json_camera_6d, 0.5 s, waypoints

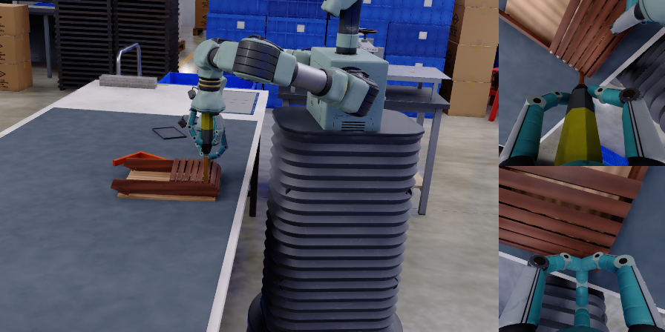R -127 -22 1806, -5 97 22, 24 -20 95, 0, tips 0 -6 132, 5 2 132, -6 4 132. L -123 -72 1626, -8 94 33, 40 -27 87, 28, tips 0 18 143, 6 -22 141, -24 1 142. Base. Camera 652, 5 -94 -33
{"right": {"position": [-0.127, -0.022, 1.806], "rotation": [-0.969, -0.103, 0.224, 0.241, -0.201, 0.950], "gripper": 0.000, "thumb": [0.000, -0.006, 0.132], "index": [0.005, 0.002, 0.132], "middle": [-0.006, 0.004, 0.132]}, "left": {"position": [-0.123, -0.072, 1.626], "rotation": [-0.912, -0.201, 0.359, 0.404, -0.271, 0.874], "gripper": 0.028, "thumb": [0.000, 0.018, 0.143], "index": [0.006, -0.022, 0.141], "middle": [-0.024, 0.001, 0.142]}, "base": [0.000, 0.000, 0.000]}

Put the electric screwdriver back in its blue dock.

{"right": {"position": [-0.129, -0.021, 1.806], "rotation": [-0.969, -0.102, 0.224, 0.241, -0.203, 0.949], "gripper": 0.000, "thumb": [0.000, 0.001, 0.127], "index": [-0.004, -0.003, 0.124], "middle": [0.004, -0.002, 0.124]}, "left": {"position": [-0.122, -0.076, 1.620], "rotation": [-0.912, -0.185, 0.365, 0.405, -0.280, 0.871], "gripper": 0.012, "thumb": [0.000, -0.003, 0.131], "index": [-0.012, 0.007, 0.122], "middle": [0.011, 0.006, 0.123]}, "base": [0.000, 0.000, 0.000]}
